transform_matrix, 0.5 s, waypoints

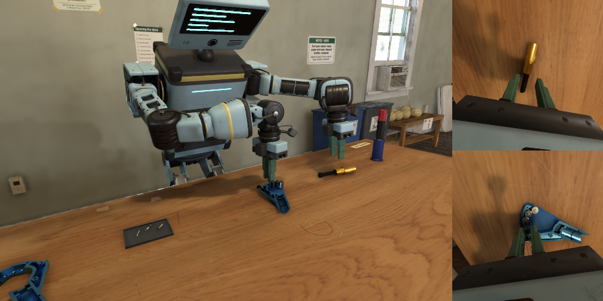R 492 37 813, 0 0 -100, 99 11 0, 13. L 527 312 844, 3 9 -100, 96 -29 0, 33. Base. Camera 1115 -438 1143, -85 44 -29, 47 88 -5
right matrix: -0.110 0.994 -0.001 0.492 0.994 0.110 0.005 0.037 0.005 -0.001 -1.000 0.813; gripper: 0.013
left matrix: 0.286 0.958 0.026 0.527 0.953 -0.287 0.094 0.312 0.097 -0.002 -0.995 0.844; gripper: 0.033
base: 0.000 0.000 0.000

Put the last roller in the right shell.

right matrix: -0.110 0.994 -0.002 0.492 0.994 0.110 0.005 0.037 0.005 -0.002 -1.000 0.801; gripper: 0.000
